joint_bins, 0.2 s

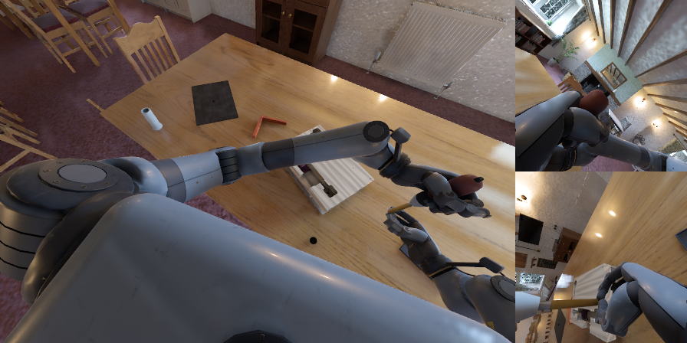R joints -51 57 13 129 132 -25 31, 365 -277 146, 36 93 1, 77 -29 -57, 0, tips 17 40 107, 24 51 109, 6 44 68, -13 42 60. L joints 44 3 -50 92 112 -50 27, 305 -306 326, -91 -42 2, -42 91 -2, 0, tips 38 -59 105, 24 -36 71, 6 -36 70, -12 -32 65. Torso joints 672. Base. Head 21 62. Camera 110 22 648, 44 17 -88, 36 -93 0

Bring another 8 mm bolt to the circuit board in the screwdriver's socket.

128 127 128 128 128 128 127 0 128 127 128 128 128 128 128 129 127 128 128 127 128 128 128 128 128 128 128 0 128 128 128 128 128 128 128 128 128 128 128 128 128 128 128 128 128 128
